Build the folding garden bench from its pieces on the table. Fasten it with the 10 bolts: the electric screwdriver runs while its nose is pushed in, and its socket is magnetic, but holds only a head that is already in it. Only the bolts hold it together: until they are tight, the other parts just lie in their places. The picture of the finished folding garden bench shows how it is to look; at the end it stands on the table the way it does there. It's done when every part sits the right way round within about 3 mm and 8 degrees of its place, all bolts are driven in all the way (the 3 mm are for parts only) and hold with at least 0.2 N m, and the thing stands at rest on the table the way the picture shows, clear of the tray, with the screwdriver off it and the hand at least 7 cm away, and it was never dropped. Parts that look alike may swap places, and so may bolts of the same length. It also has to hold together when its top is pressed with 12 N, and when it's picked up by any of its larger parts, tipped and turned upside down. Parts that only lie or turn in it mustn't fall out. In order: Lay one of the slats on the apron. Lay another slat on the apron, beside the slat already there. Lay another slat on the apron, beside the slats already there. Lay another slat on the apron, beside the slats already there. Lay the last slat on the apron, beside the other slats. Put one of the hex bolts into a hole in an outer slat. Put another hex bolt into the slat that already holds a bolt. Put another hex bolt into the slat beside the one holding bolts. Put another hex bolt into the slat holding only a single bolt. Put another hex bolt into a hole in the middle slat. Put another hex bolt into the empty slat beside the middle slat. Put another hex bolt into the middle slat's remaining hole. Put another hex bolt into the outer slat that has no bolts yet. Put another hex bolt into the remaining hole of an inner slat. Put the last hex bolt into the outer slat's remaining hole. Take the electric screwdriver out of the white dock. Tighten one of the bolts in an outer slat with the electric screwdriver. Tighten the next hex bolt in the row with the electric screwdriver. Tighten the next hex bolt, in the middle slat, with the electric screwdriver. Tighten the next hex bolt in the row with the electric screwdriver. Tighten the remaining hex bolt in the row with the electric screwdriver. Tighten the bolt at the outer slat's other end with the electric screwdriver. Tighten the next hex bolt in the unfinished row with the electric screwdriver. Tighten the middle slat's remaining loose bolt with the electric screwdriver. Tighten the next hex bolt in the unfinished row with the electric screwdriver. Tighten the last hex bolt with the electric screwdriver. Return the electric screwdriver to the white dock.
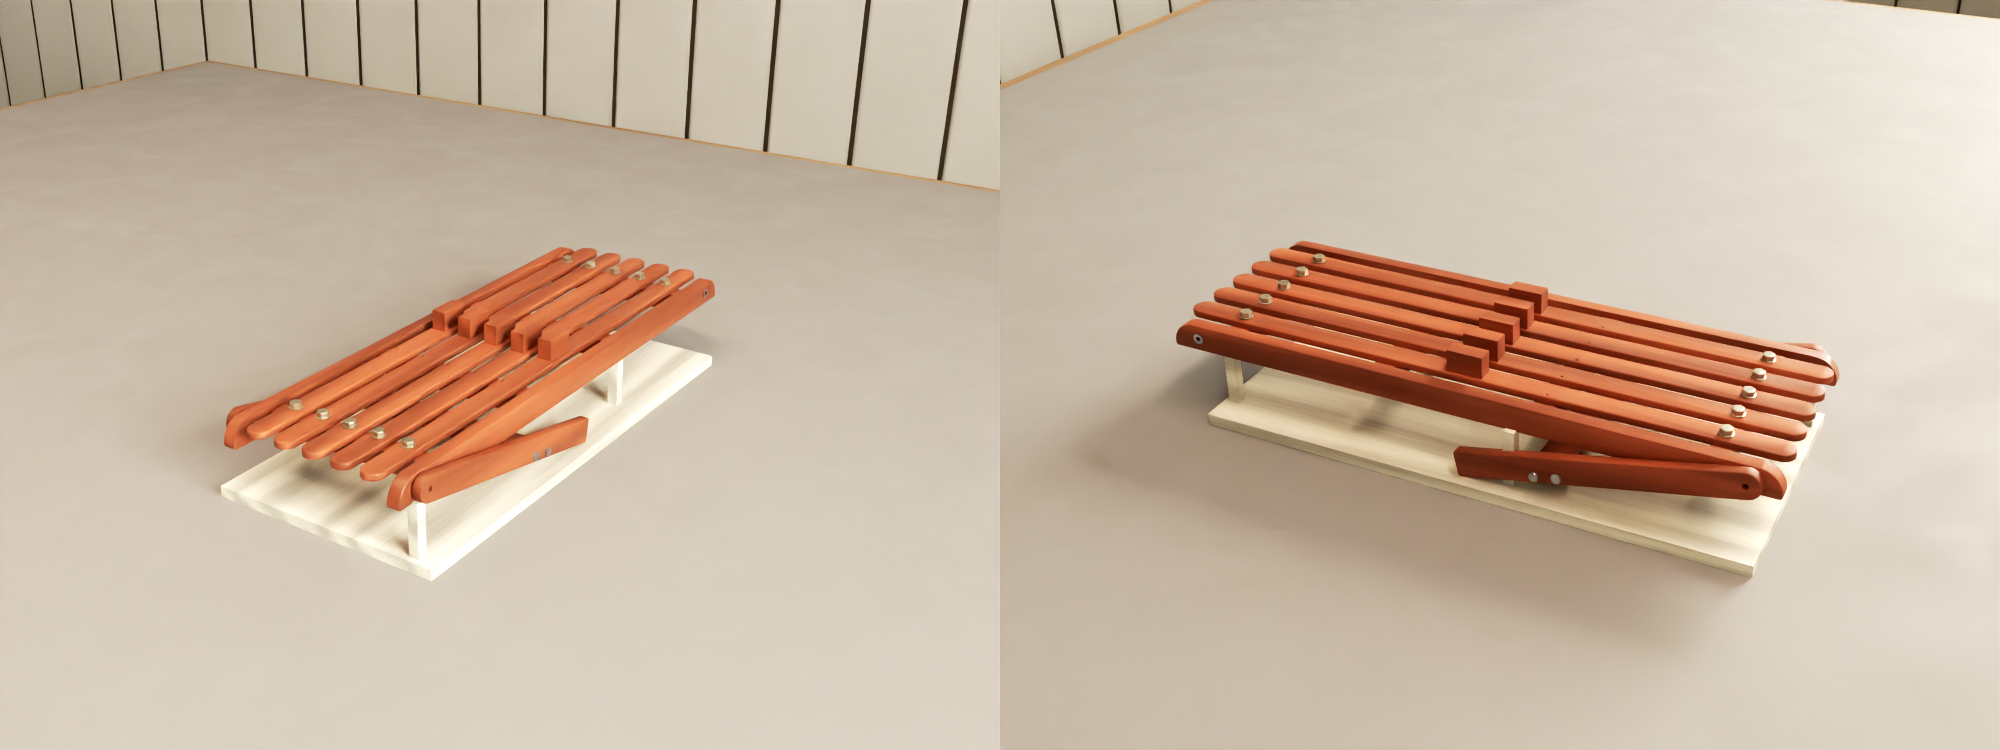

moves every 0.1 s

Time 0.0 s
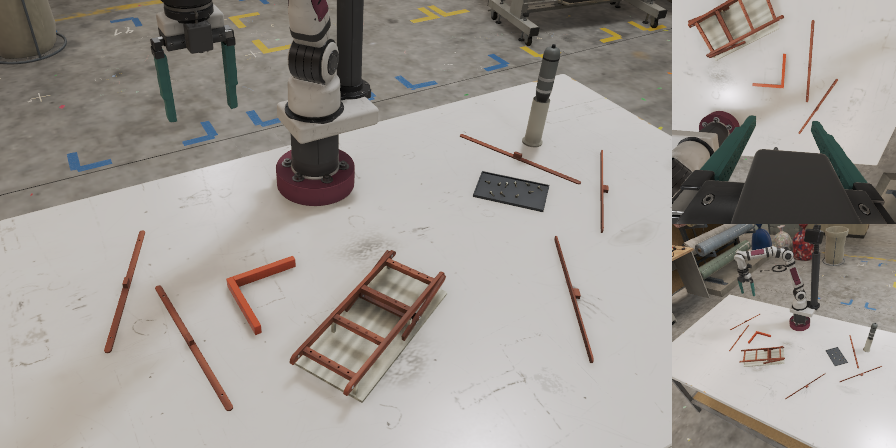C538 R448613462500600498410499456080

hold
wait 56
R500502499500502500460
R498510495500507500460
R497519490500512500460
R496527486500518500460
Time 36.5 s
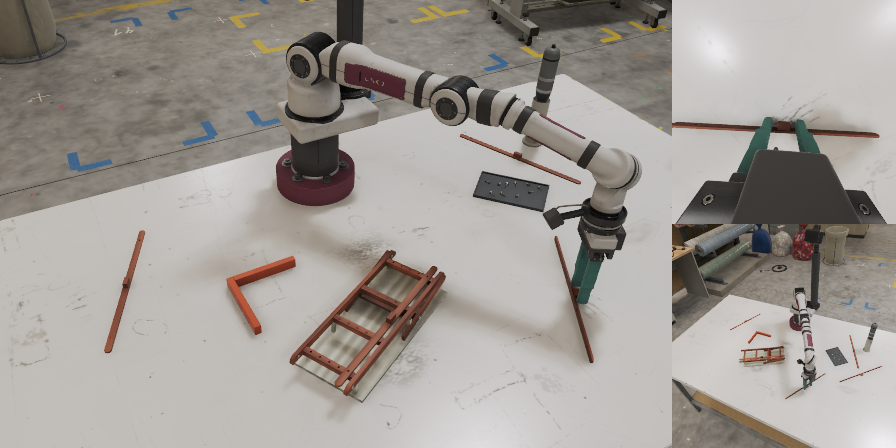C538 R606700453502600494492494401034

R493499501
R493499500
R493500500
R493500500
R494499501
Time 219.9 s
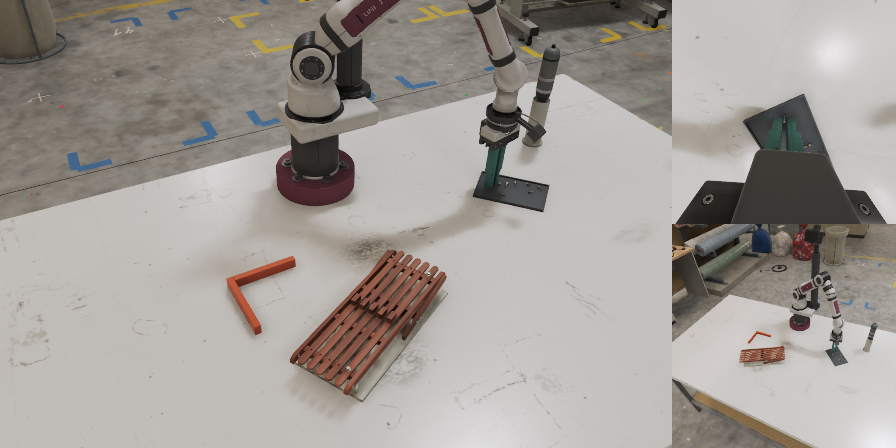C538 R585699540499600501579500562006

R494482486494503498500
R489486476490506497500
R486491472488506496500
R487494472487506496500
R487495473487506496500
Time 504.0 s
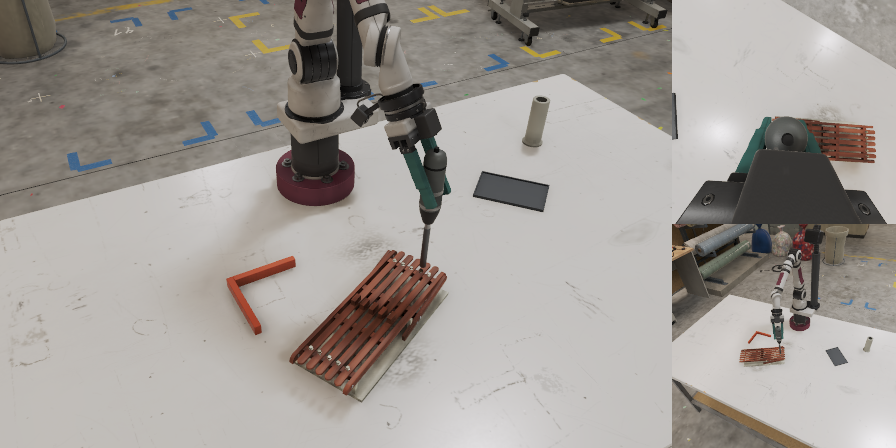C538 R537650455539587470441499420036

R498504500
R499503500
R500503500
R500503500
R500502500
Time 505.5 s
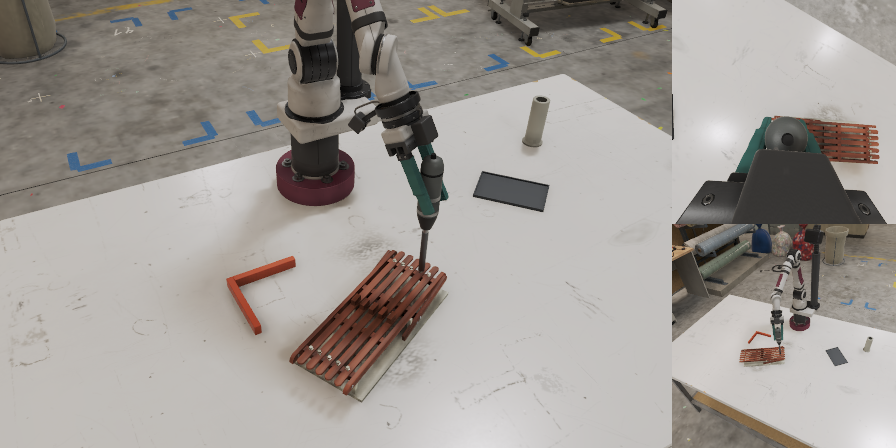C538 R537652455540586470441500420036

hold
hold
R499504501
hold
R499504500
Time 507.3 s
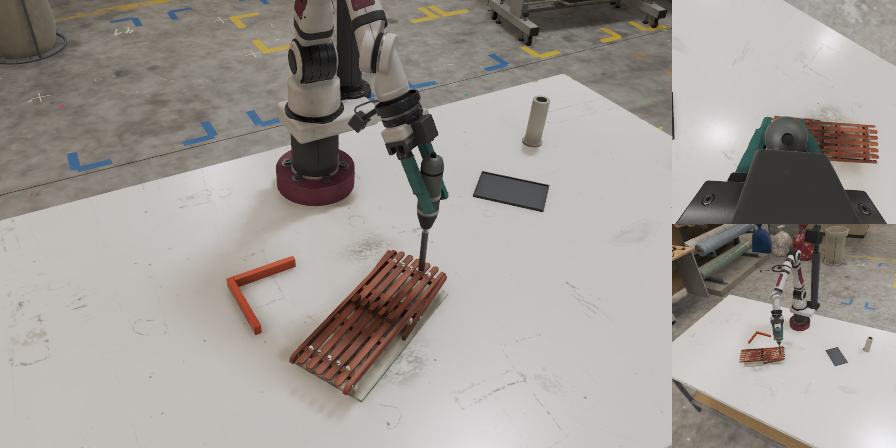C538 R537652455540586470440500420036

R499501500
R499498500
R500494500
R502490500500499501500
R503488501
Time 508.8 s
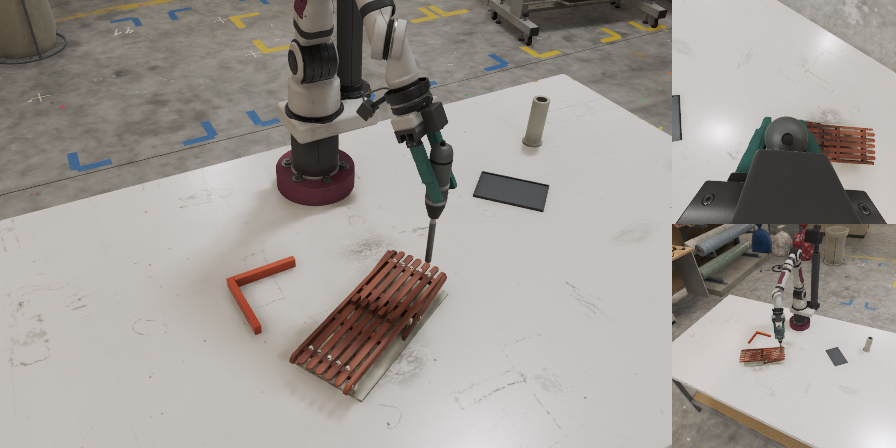C538 R540647456539587470441499419036

hold
hold
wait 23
R498499500
R496500499
R495502499
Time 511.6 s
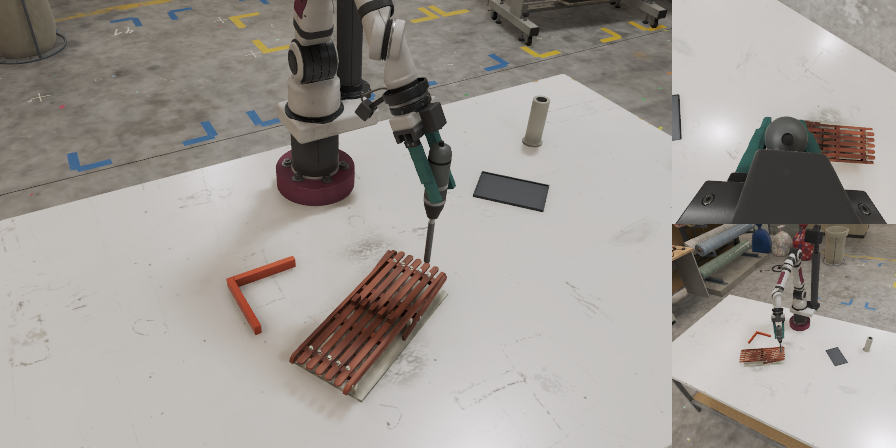C538 R539647456540587470441499419036

R495503499
R496503499
R497503500
R497503500
R498504500
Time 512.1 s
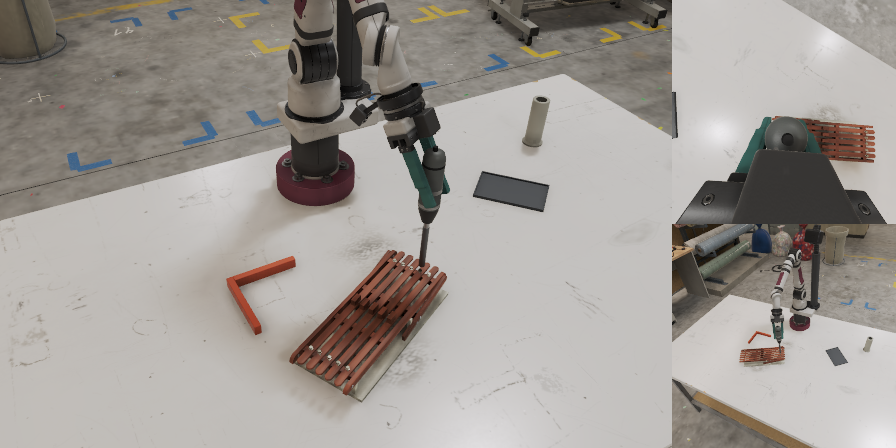C538 R537649456540587470441499419036

R499504500
R499503500
R499502500
R500502500
R500501500
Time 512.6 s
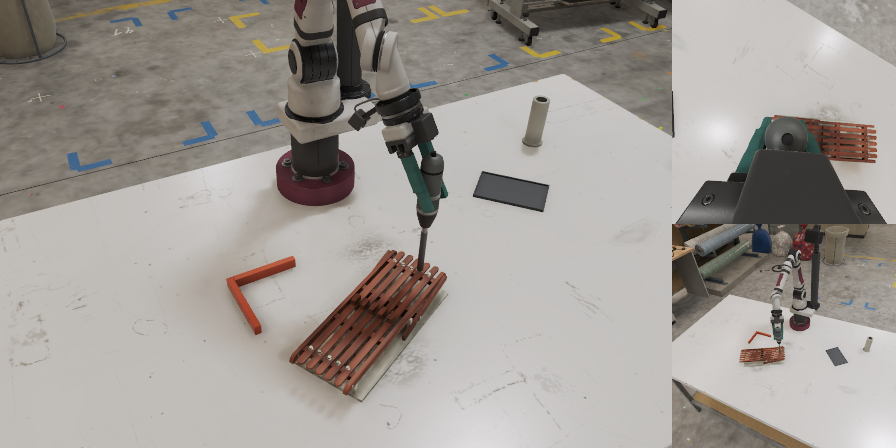C538 R536651455539587470441499419036

R500502501
R500503501
R500503501
R500503501
hold
R500503501
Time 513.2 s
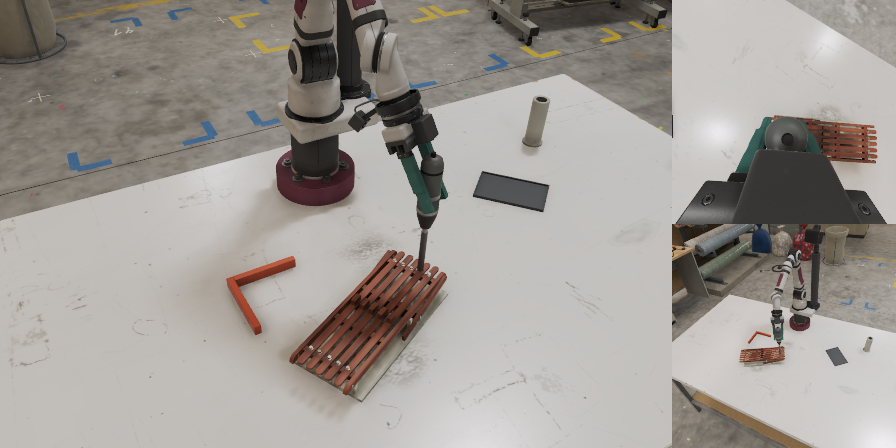C538 R536652456540587469441498419036

hold
R500503501
R500504501
R500504500
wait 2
R500504501
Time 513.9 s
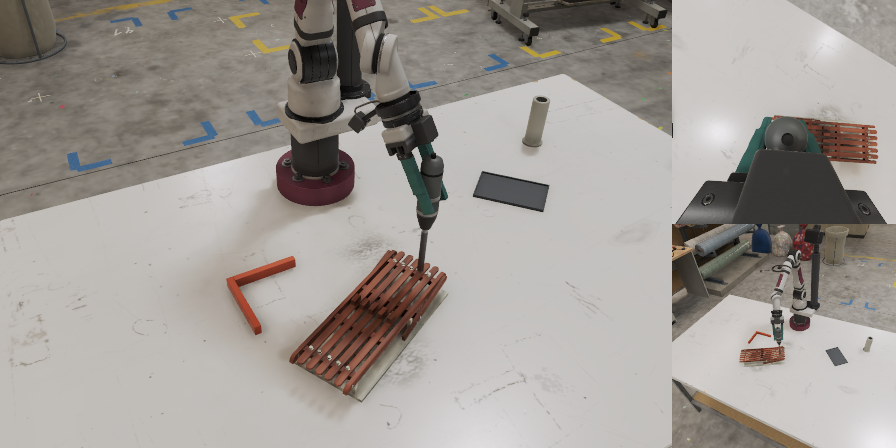C538 R536652455540587470441499419036

hold
hold
hold
hold
R499504500
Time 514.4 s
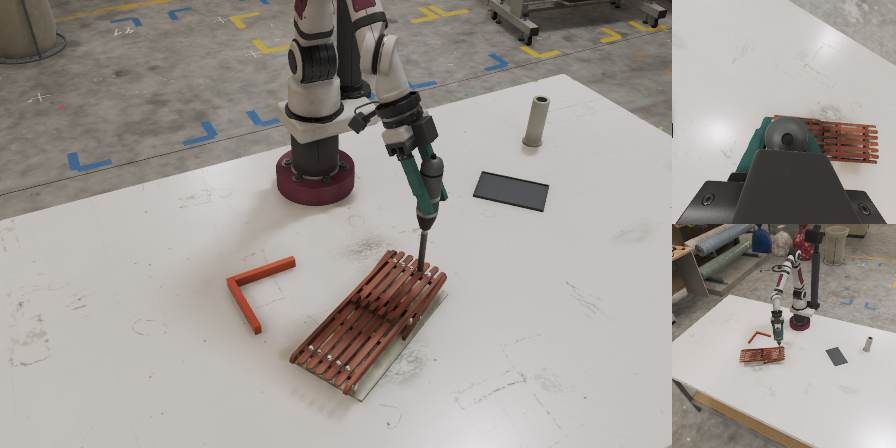C538 R536652456540587470441499419036

R500504500
hold
hold
hold
hold
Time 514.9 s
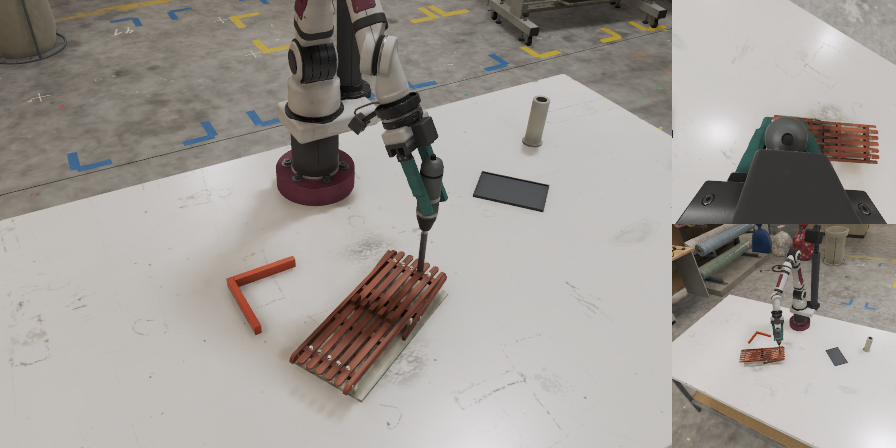C538 R536653455540587470441499419036

hold
hold
hold
R500503501
R500504501
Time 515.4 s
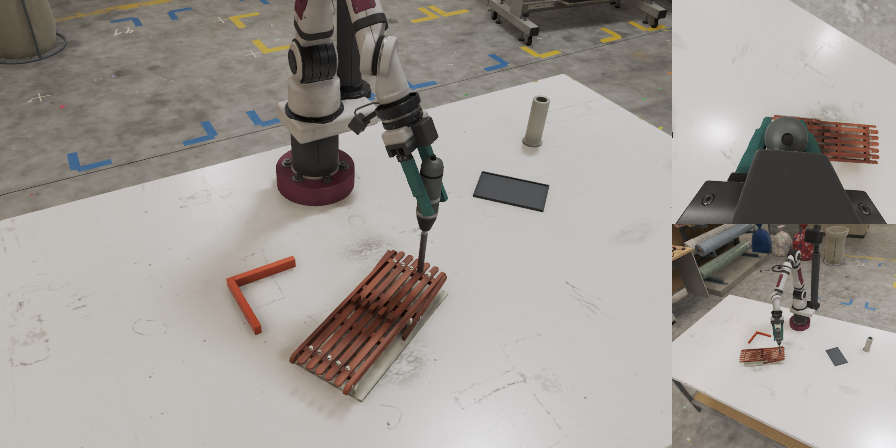C538 R536653455540587470441499419036

hold
hold
hold
R500504501
hold
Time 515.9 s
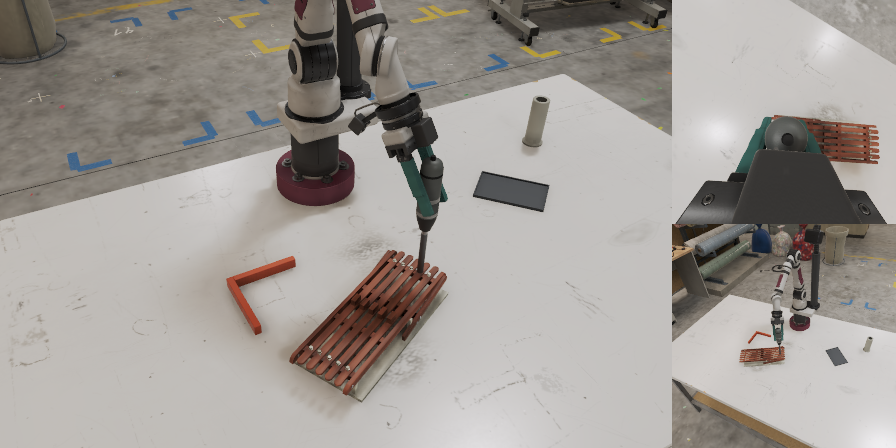C538 R536653456540587470441499419036

hold
R500503500
hold
hold
hold
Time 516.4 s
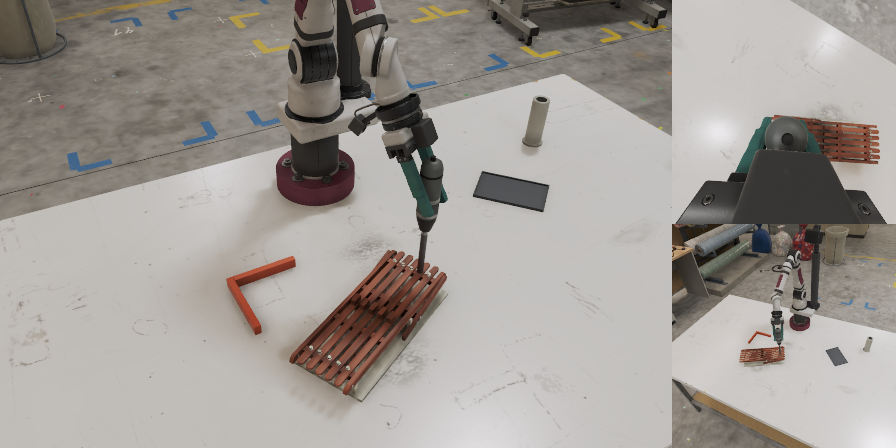C538 R536653455540587470441499419036

R500503501
hold
R500504501
hold
hold
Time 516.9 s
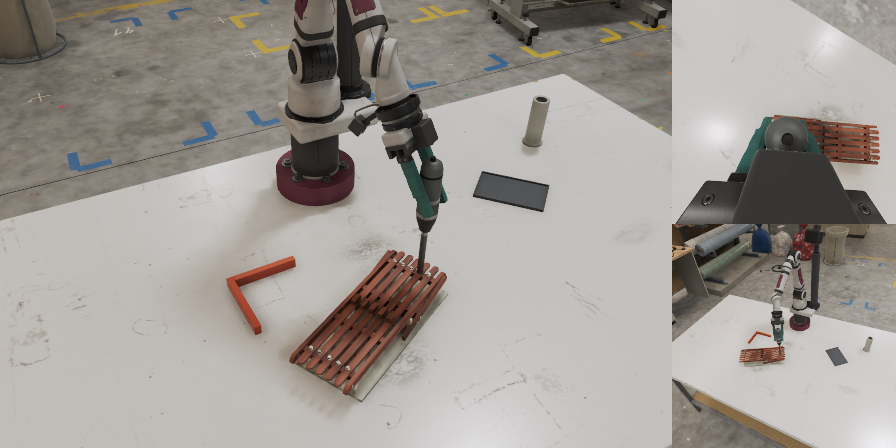C538 R537654456540587470442498419036

hold
hold
hold
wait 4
R500501500
R500500499
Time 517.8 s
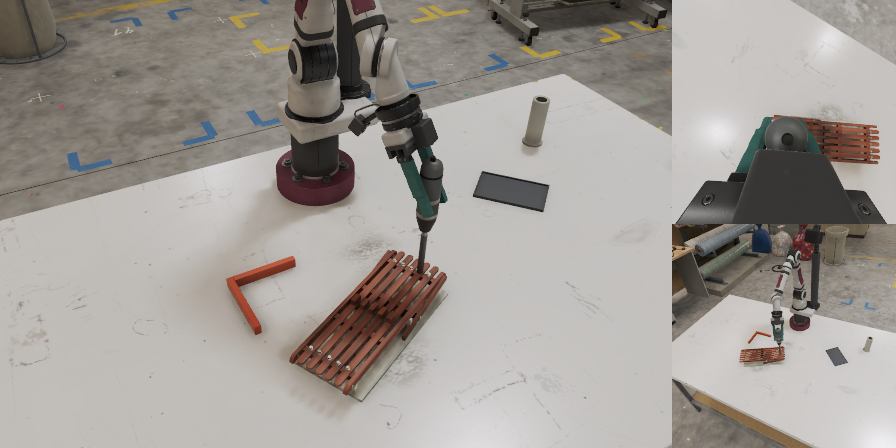C538 R537653455539587470441499419036

R500500499501500501500
R500500499
R501500498502500501500
R502500495504500502500
R503501494505500502500
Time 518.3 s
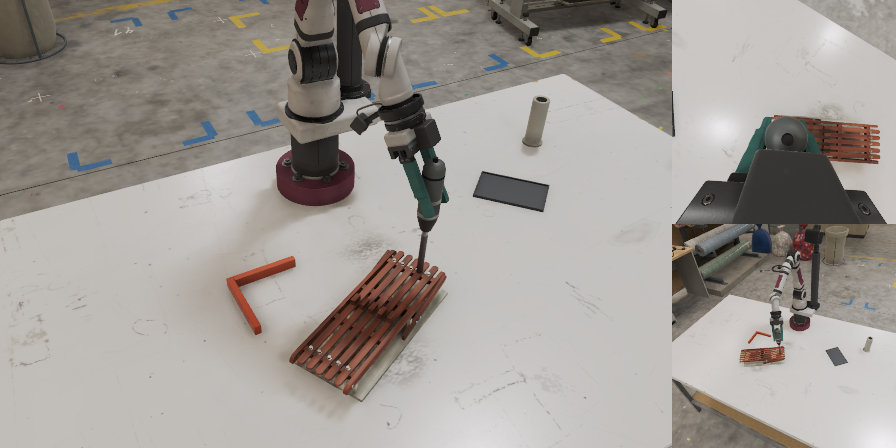C538 R537653454538588473441501419036

R503501493505501502500
R504501491505500502500
R505501489506500502500
R506502489506500502500
R506502489505500502500
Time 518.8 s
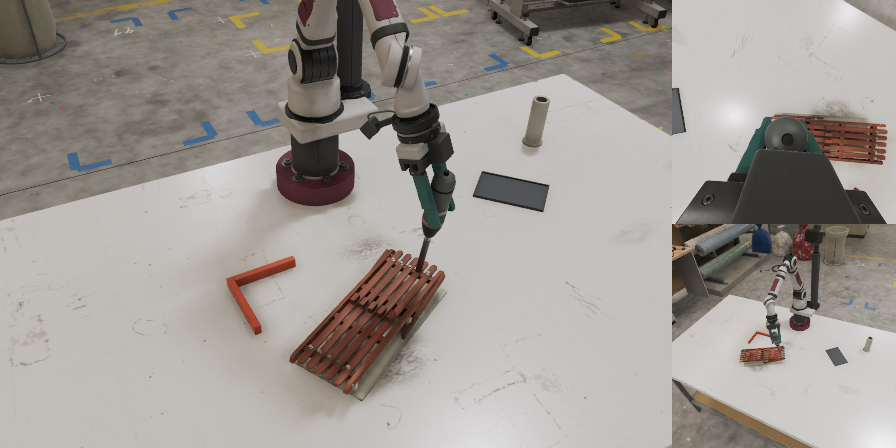C538 R539654449532594487441509420036

R506502490505501502500
R506503489505501502500
R506503489505500503500
R505504489505500502500
R505504489505500502500
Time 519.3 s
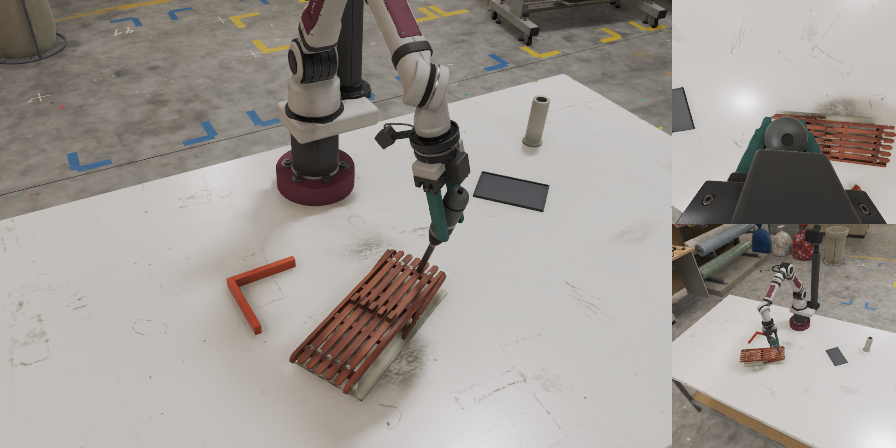C538 R541656444526597501440517422036

R505504489505500502500
R505504490505500502500
R504504491505500503500
R503502494503500502500
R501498497
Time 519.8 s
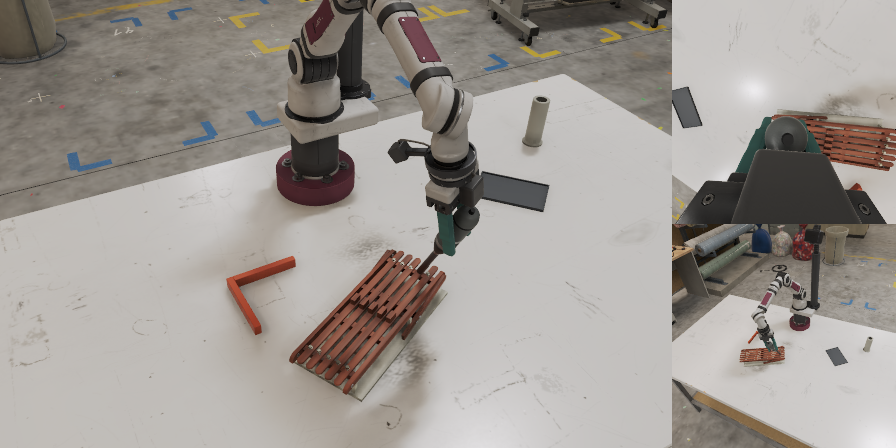C538 R543658440521597512439523424035

R500494500498500499500
R499492502497500499500
R499491507495500498500
R499491511492500496500
R499490514488500494500
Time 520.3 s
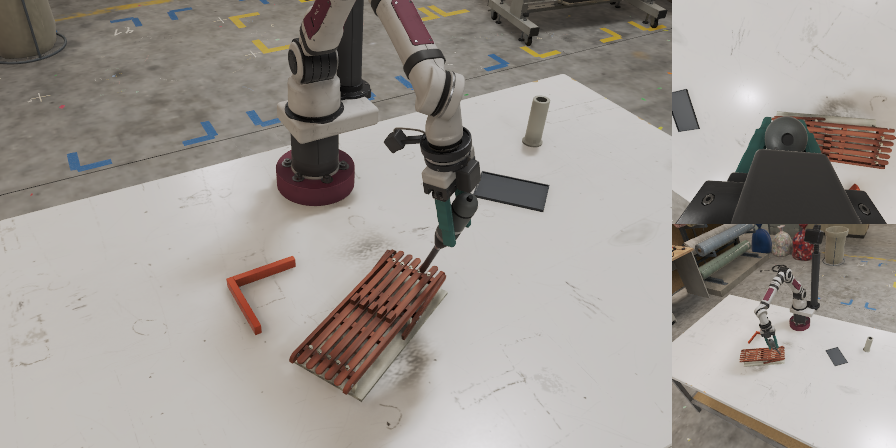C538 R543655442525597503440518422035

R500488516486500493500
R500487517487500494500
R499488516488500495500
R498490514489500495500
R498491513491499495500
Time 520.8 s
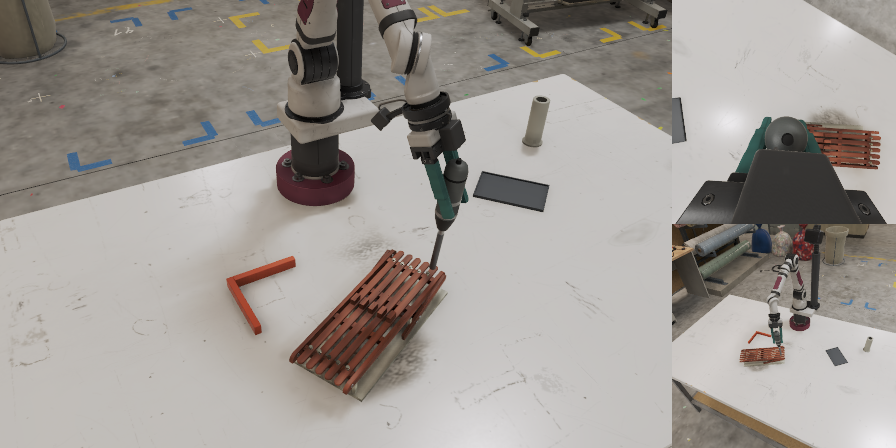C538 R543649450536591478440504420035

R499493510493499497500
R500495507495500498500
R500496504
hold
R500499500500500500500
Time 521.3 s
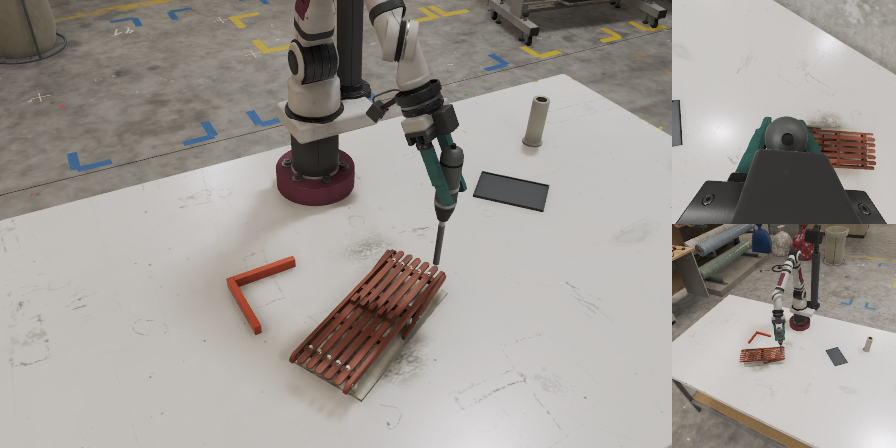C538 R543647454539587471441500419035

hold
hold
hold
hold
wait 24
R499499500
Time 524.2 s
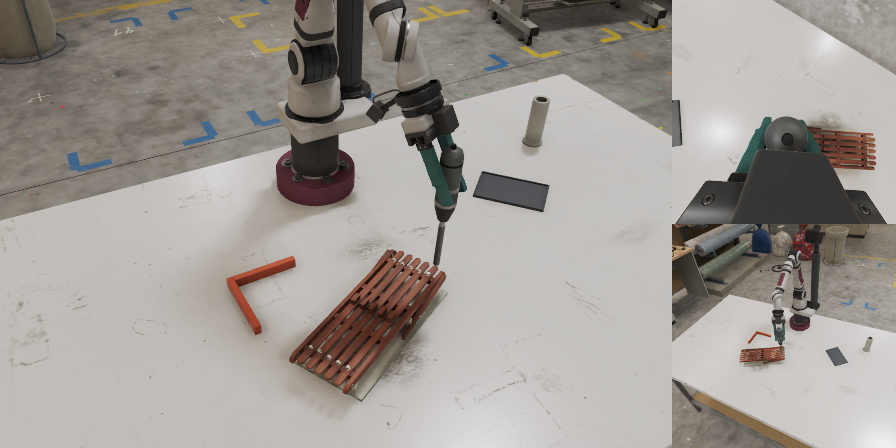C538 R543647454539587471441499419035

R498500499
R496501499
R495502498
R496502498
R497503499
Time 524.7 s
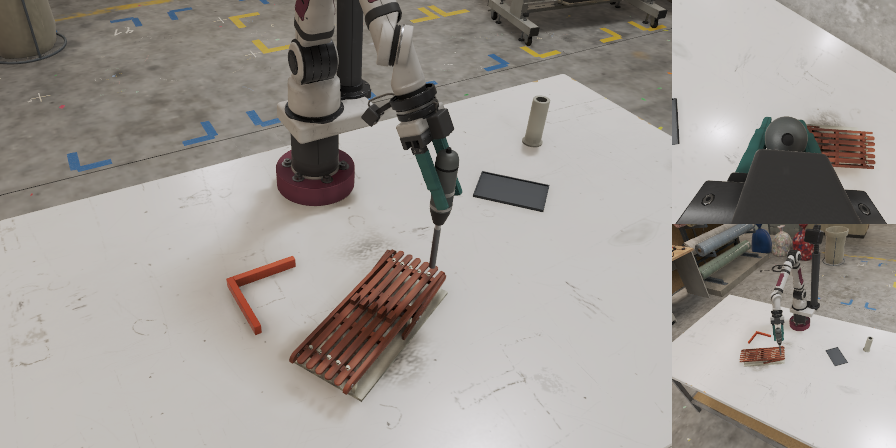C538 R541648453539587471441500419035

R497504499
R497504499
R498503499
R499503499
R499503500
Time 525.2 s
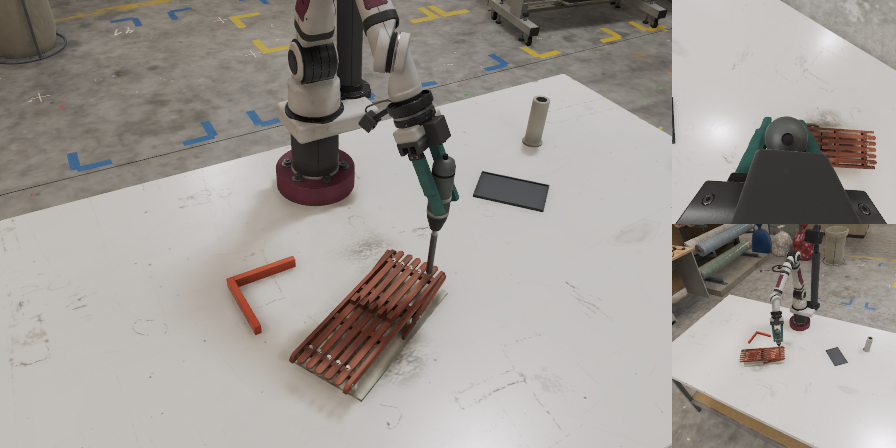C538 R540651452539587471441500419035

R499502501
R500501501
R500501501
R499502501
R499503502
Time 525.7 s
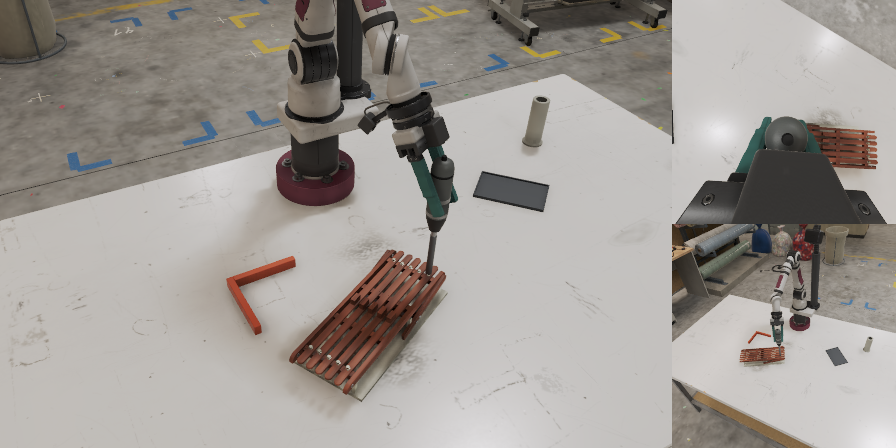C538 R540651453539587470441499420035

R500503501
R500503501
R500503500
R500503500
hold
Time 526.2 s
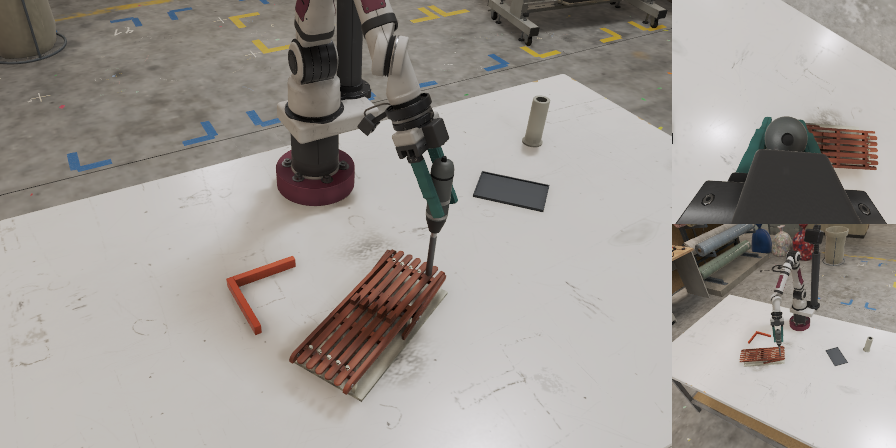C538 R540652453539587471441499419035

R500503500
hold
R500502500
R500503500
hold
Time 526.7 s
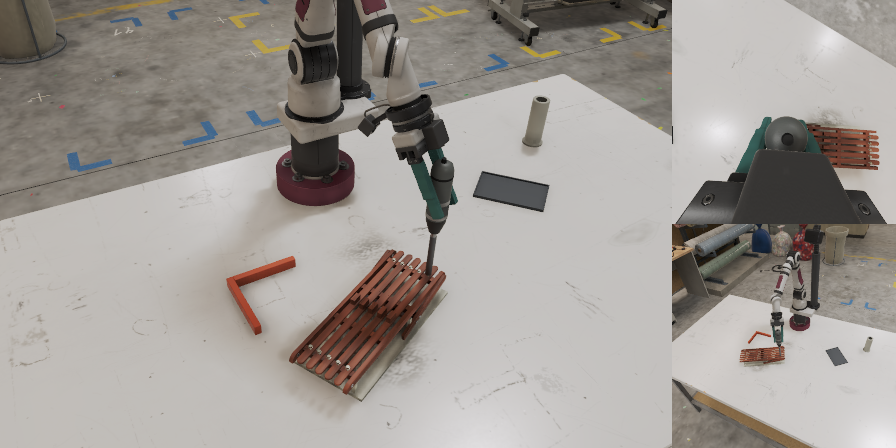C538 R540652453539587471441500419035

hold
R501503500
R500503500
hold
hold
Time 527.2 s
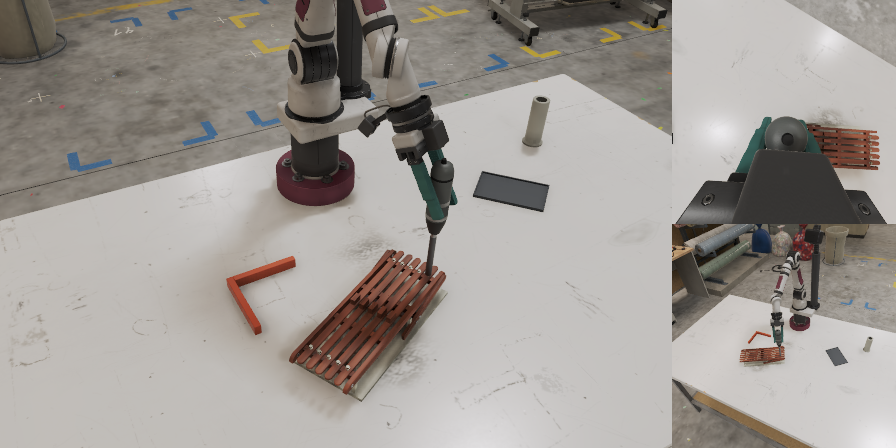C538 R540653453539587471441500419035

hold
hold
hold
hold
R500503500
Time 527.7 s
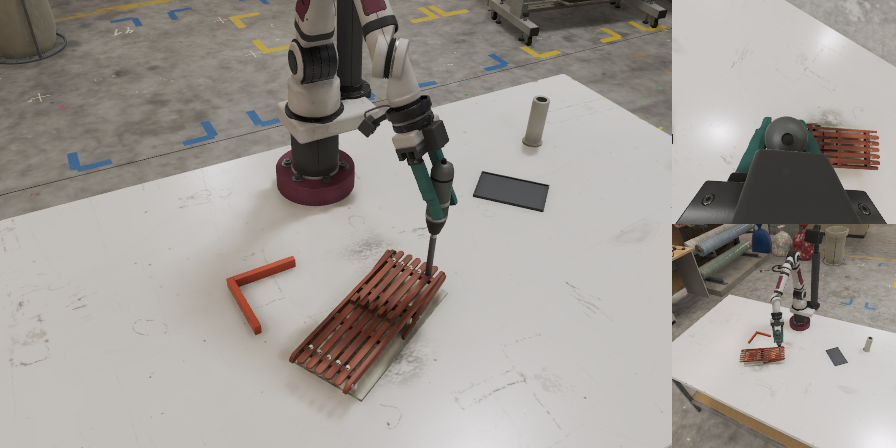C538 R540653453539587471441500419035

hold
hold
hold
R500503500
hold
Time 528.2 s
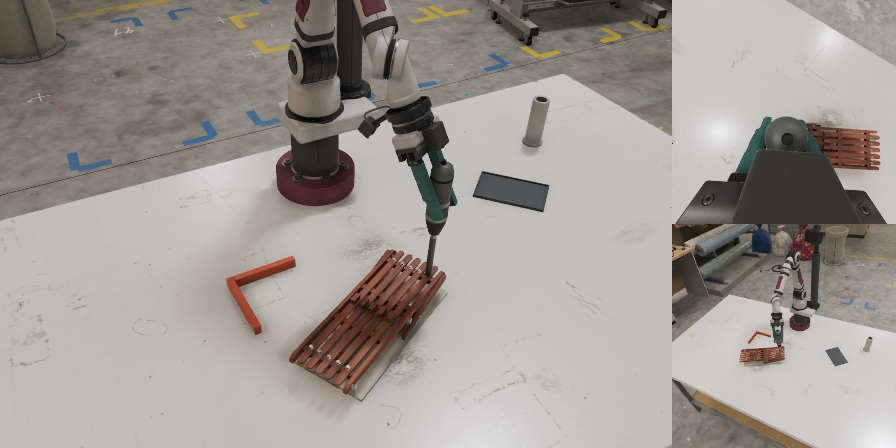C538 R540653453539587471441500419035

hold
hold
R500503500
hold
hold
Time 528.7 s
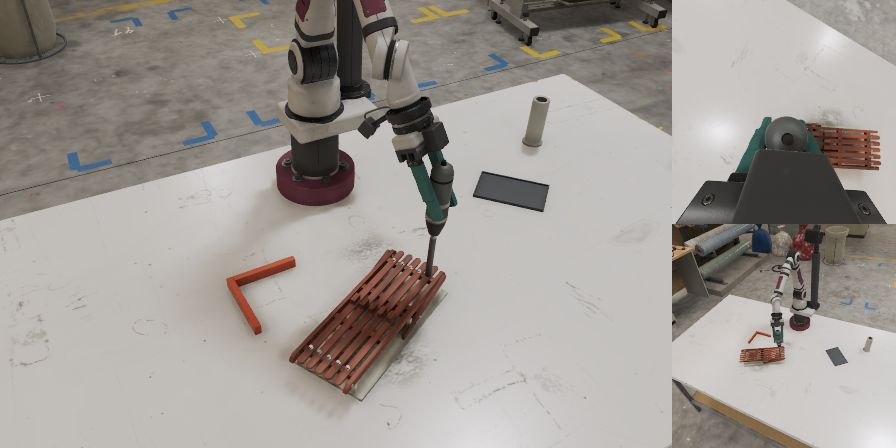C538 R540653453539587471441500419035

hold
R500503500
hold
R500503500
hold
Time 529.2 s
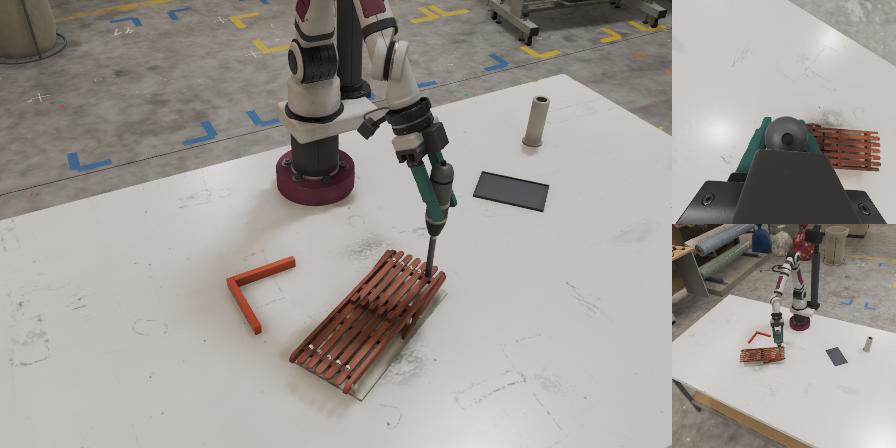C538 R540654453539587471441500419035

hold
hold
R500503500
hold
hold
hold
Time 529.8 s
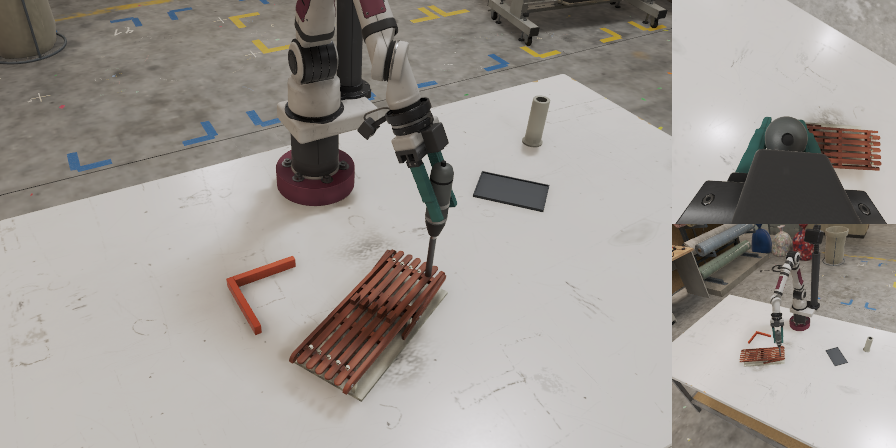C538 R540654453539587471441500419035

hold
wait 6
R500501501499500500500
R500499502499499500500
R500498501
R500499500
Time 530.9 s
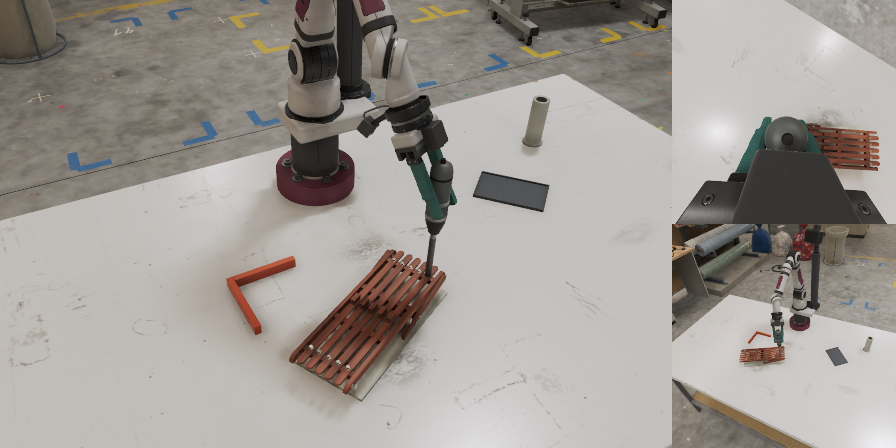C538 R540653453540587470441499419035

R501500498502500501500
R503500496504500502500
R504501494505500502500
R504501492506500502500
R505501490506501502500
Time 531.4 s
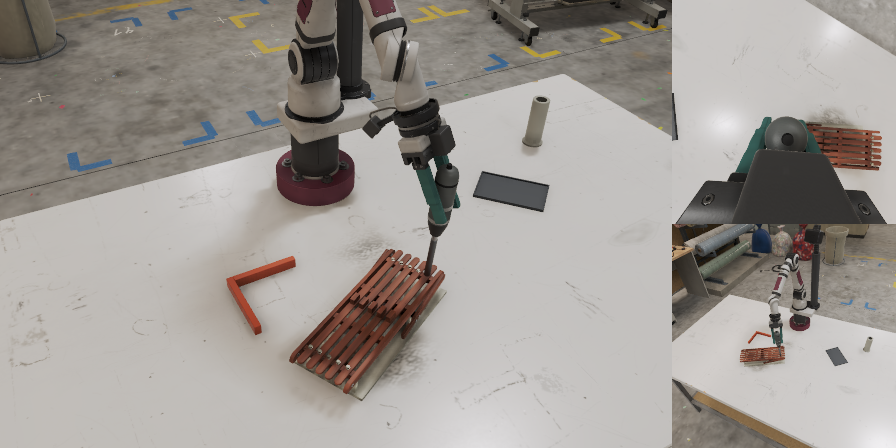C538 R541653451536591478442504419035

R506501489506501502500
R506501489506500502500
R506501489506500502500
R505502489506500503500
R504502489506500503500
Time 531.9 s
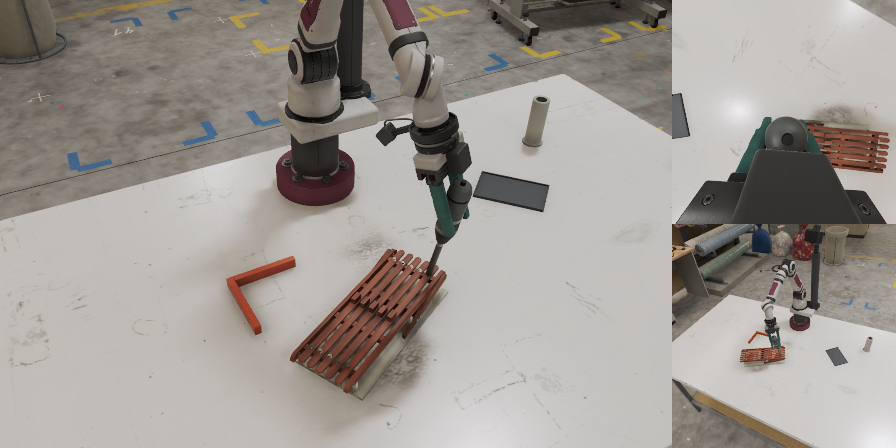C538 R544655445530595492441512420035

R504502489506500503500
R504503490506500504500
R504503490506500504500
R505504490506500503500
R504504491506500503500
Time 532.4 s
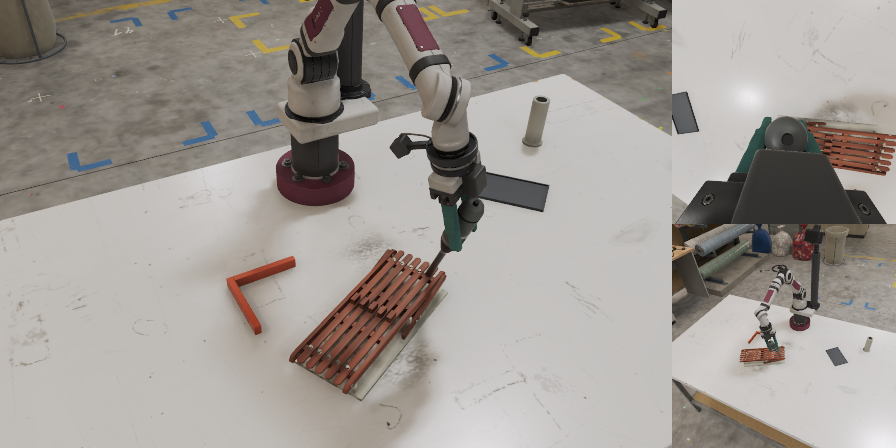C538 R546657440524597506440520423035

R504503492505500503500
R503501494
R501498497
R500494500
R497491500498501499500
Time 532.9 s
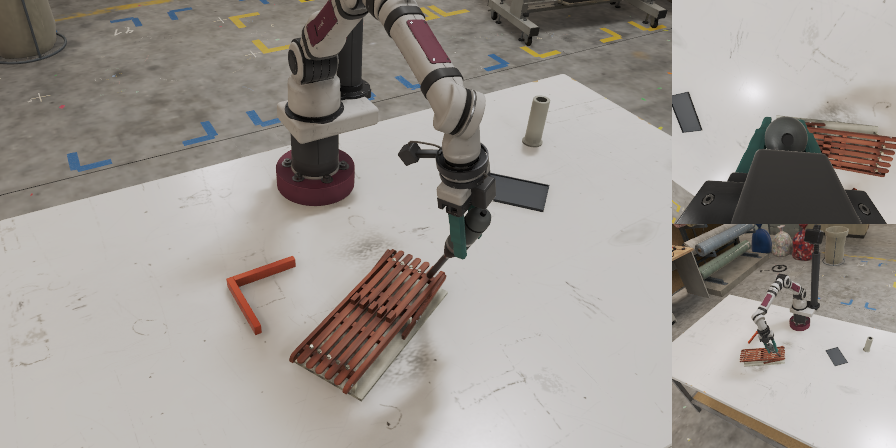C538 R547657437521597511439522423035

R489492492495500498500
R479493483494500497500
R472492477493500496500
R468492473491500496500
R468493471490500496500
